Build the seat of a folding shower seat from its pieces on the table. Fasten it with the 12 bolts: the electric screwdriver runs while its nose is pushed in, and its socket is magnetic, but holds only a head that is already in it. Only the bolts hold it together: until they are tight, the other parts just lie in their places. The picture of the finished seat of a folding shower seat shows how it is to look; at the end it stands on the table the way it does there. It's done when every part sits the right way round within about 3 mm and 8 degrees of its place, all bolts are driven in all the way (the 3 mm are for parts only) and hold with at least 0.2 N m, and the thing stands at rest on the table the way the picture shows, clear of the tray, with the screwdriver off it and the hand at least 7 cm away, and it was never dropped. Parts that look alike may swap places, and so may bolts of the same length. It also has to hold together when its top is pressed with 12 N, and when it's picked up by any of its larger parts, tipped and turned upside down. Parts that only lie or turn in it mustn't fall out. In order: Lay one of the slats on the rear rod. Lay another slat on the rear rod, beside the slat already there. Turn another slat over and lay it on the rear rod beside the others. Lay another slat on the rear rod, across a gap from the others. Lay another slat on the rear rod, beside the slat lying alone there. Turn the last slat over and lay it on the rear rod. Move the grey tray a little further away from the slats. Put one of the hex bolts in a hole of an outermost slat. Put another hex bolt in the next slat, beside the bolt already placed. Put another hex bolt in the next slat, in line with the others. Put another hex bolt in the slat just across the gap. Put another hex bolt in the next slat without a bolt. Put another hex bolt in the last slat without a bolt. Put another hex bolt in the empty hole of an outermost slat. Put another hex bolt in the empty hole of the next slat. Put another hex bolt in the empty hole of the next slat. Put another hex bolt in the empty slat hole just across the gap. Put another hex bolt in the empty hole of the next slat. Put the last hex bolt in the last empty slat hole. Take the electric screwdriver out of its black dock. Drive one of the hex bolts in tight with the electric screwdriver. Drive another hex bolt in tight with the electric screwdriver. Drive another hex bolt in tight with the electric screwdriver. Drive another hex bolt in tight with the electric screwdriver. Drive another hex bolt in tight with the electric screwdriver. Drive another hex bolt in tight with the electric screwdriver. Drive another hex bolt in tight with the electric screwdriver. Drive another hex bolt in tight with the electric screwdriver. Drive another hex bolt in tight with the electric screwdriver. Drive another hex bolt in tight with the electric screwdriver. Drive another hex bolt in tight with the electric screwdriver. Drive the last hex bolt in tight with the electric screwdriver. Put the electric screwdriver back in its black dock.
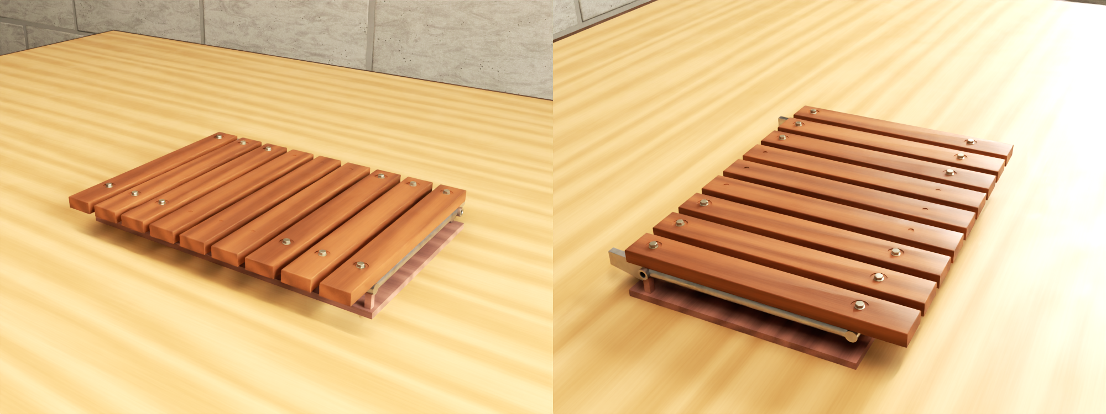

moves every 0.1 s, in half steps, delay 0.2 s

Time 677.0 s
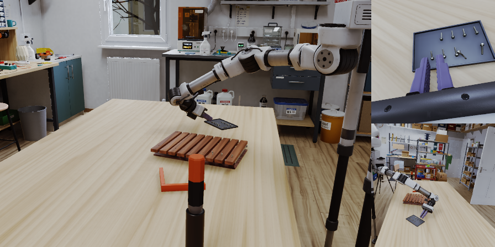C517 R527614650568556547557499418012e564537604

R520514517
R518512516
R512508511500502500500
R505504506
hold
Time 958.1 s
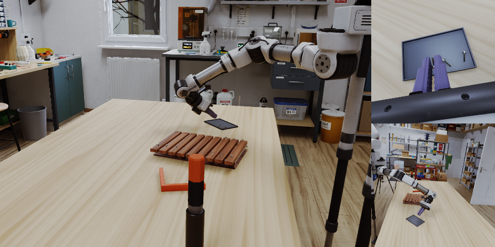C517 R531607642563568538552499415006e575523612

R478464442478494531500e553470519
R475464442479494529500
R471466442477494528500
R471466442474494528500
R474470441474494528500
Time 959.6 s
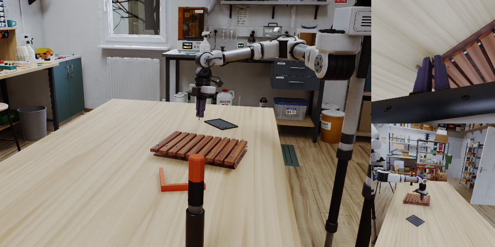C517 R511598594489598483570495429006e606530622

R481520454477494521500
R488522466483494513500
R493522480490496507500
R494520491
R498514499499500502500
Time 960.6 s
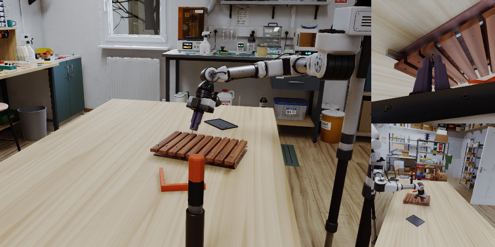C517 R505606582473588462575495434006e610545622

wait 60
R501502498
hold
R503504500
R503506500
R503506500
R500504500
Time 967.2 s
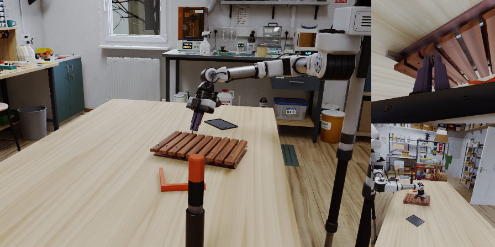C517 R506607582473589462575495434006e610545622

R498502499
R498502499
R501502498
hold
R502502501
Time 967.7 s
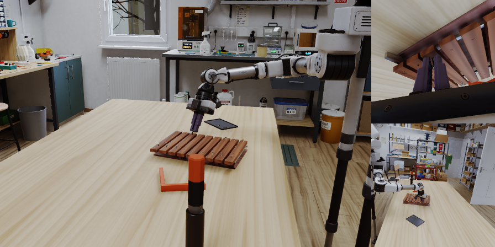C517 R506608582473589462575495434006e610546622

hold
R499500502
hold
R497500500
hold
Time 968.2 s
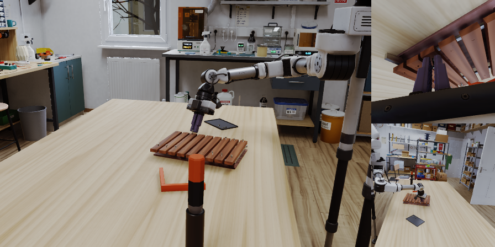C517 R506608582473589462575495434006e610546622

R500500500
hold
hold
hold
R502502501
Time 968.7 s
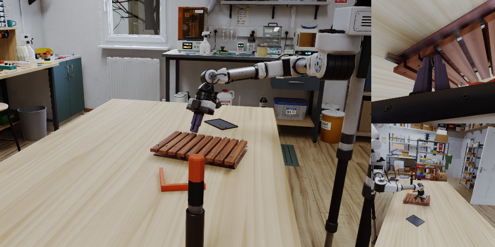C517 R506608582473589462575495434006e610546622

R502504501
R501504498
hold
hold
hold
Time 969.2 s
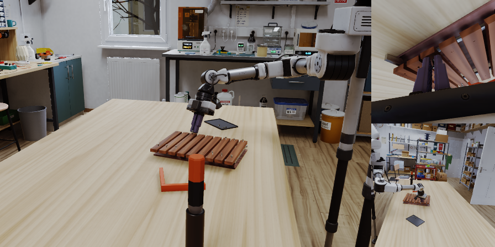C517 R506609582473589462575495434006e610546622

hold
hold
hold
hold
hold
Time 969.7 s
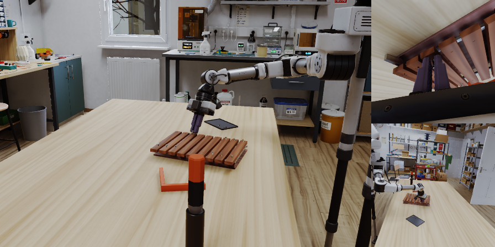C517 R506609582473589462575495434006e610546622

hold
hold
hold
hold
hold
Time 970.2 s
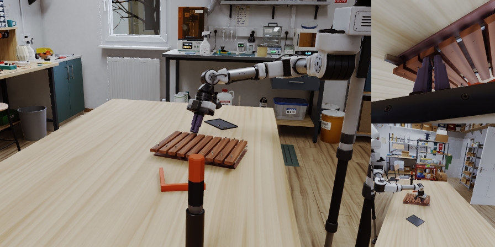C517 R506609582473589462575495434006e610546622

hold
hold
hold
hold
hold
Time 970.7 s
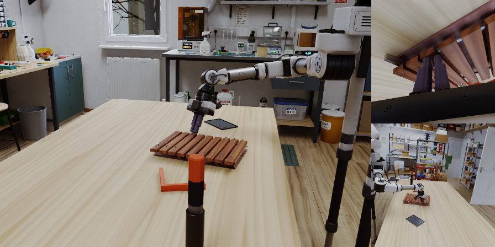C517 R506609582473589462575495434006e610546622

hold
hold
hold
hold
hold
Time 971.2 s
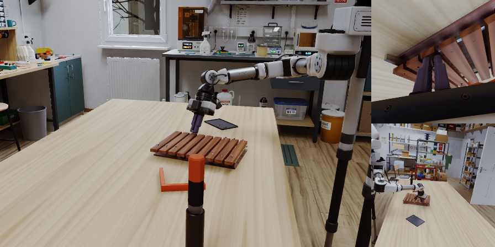C517 R506609582473589462575495434006e610546622

hold
hold
hold
hold
hold
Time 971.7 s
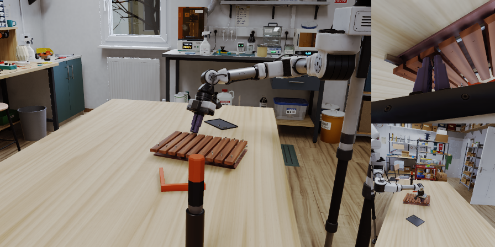C517 R506609582473589462575495434006e610546622

hold
hold
hold
hold
hold
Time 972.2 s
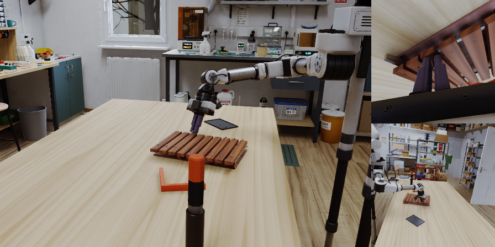C517 R506609582473589462575495434006e610546622

hold
hold
hold
hold
hold
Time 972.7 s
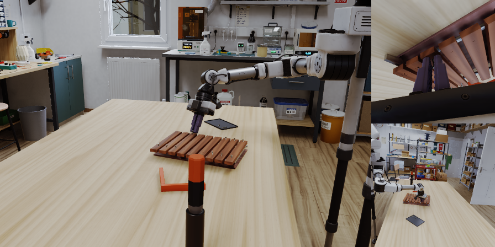C517 R506609582473589462575495434006e610546622

hold
hold
hold
hold
hold
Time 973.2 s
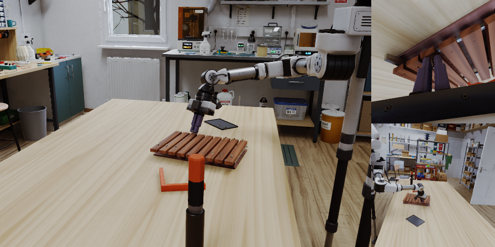C517 R506609582473589462575495434006e610546622

hold
hold
hold
hold
hold
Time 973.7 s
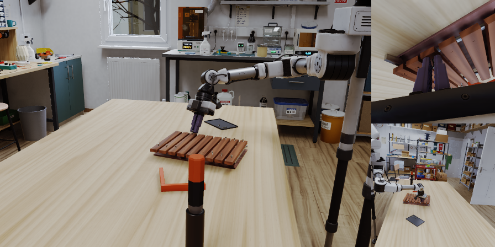C517 R506609582473589462575495434006e610546622

hold
hold
hold
hold
hold
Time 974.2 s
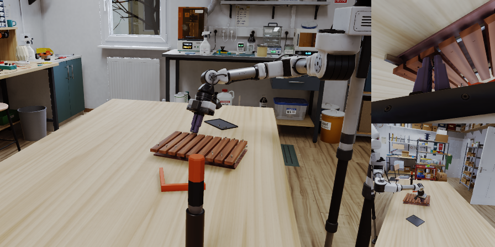C517 R506609582473589462575495434006e610546622

hold
hold
hold
hold
hold
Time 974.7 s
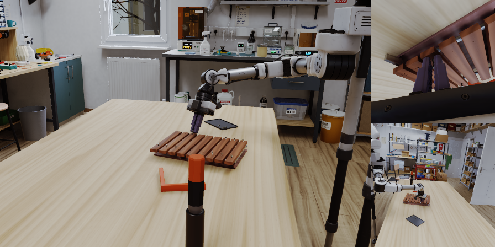C517 R506609582473589462575495434006e610546622

hold
hold
hold
hold
hold
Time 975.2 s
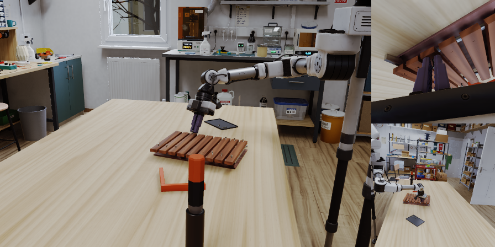C517 R506609582473589462575495434006e610546622

hold
hold
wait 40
R500500500500500500514
R500500500500500500503
R500500500500500500506
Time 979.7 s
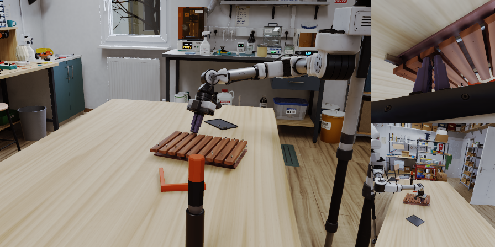C517 R506609582473589462575495434006e610546622

hold
hold
R500496500
R501490498
R504480501501498498500
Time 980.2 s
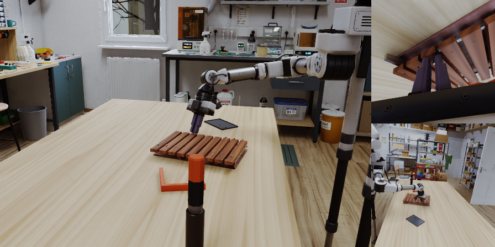C517 R506608582473589462575495434012e610546622

R504474505503494500500
R505478511504486498500
R507488515506478495500
R509494519510472493500
R510498520513468492500
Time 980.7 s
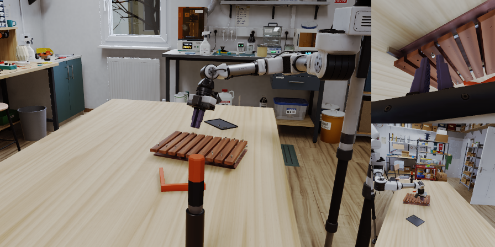C517 R507603584480591463582496444012e609542622

R511502523513466492500
R511506523515466493500
R512506524514466495500
R511504523514466495500
R509502524515466496500
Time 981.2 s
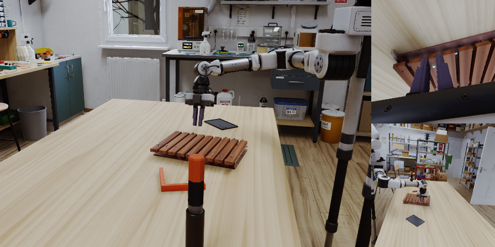C517 R510604590494595470595496469012e602537622

R509504524516466499500e487490498
R511504523516466499500
R511502523516466499500
R512502524514466501500
R512504524514466501500
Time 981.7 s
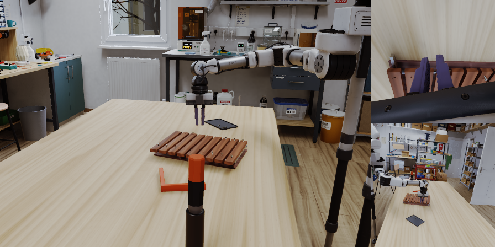C517 R513605597504599485600496503012e599533621

R512504524515466503500
R511504523515464503500
R511504523515466503500
R512504521514466505500
R512504521512466507500
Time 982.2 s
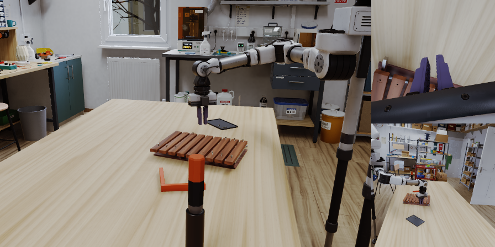C517 R516606603504600500594497535012e601529622

R512504521512466507500
R512504521514466508500
R512504521513466509500
R512504521510466510500
R512504521510464510500
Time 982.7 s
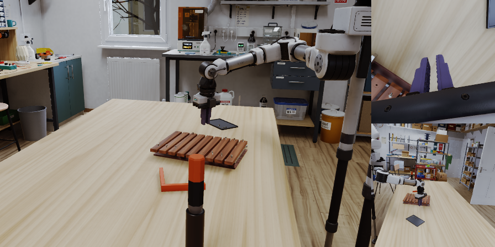C517 R519607608495599511580497560012e608527623

R512502521509464511500
R512502521509466511500
R511502523509466511500
R509504524508466513500
R511504525507466515500
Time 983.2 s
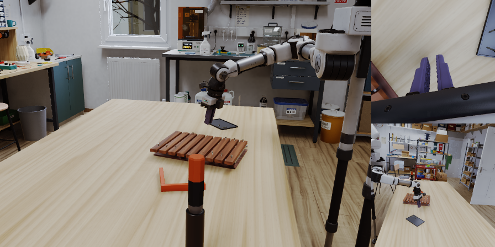C517 R523608614479596516554498584012e619526623

R512506524505466514500
R512504524505466514500
R512504524504466515500
R514502525504464515500
R512502524502464514500
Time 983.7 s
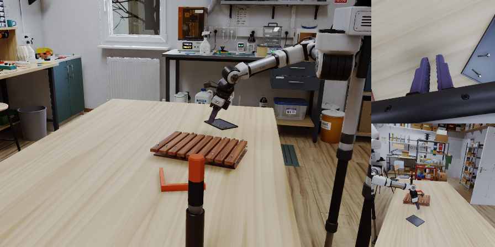C517 R526609621462592511524499597012e634528622

R511502523501466516500
R509502521501466516500
R510504520499464514500
R510504520498464516500
R511504523497466515500
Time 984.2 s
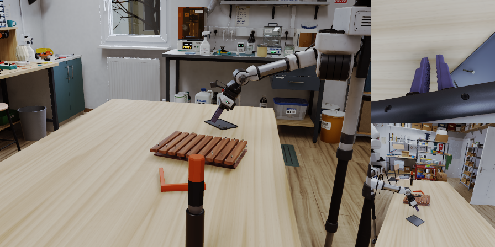C517 R529610626449586498495499600012e645533619

R512504524497464515500
R512506524497464515500
R512506524495464514500
R511504523493464512500
R511504523493464512500
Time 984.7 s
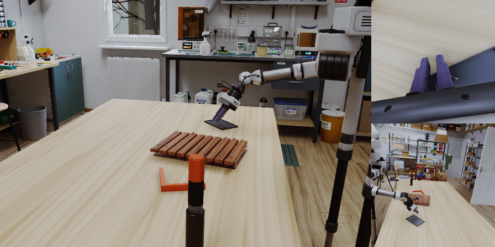C517 R532611633441578477463500593012e650547616

R511504523493464512500
R511504523493464512500
R509504521492466511500
R512504521490466510500
R511506523489464509500
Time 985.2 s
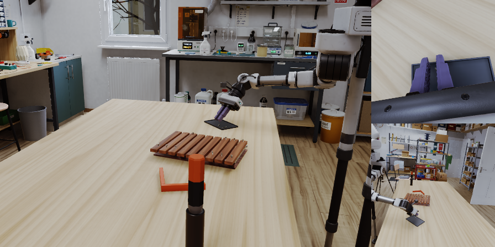C517 R535611639444568453435500576012e642558616

R509506524489464509500
R509506521489466509500
R510506520490470507500
R508504516492478504500
R505502511496484502500
